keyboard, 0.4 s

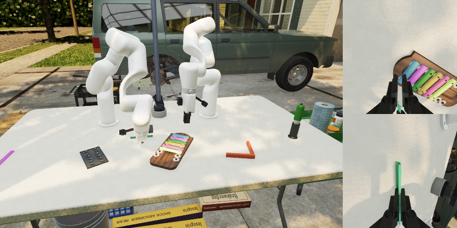R -158 565 980, -12 71 69, -12 -70 70, 2. L 82 489 1030, -4 100 -1, 17 0 -99, 8. Camera 1360, 0 41 91, 100 0 0

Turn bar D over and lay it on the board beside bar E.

R> f3 x2 L> z2
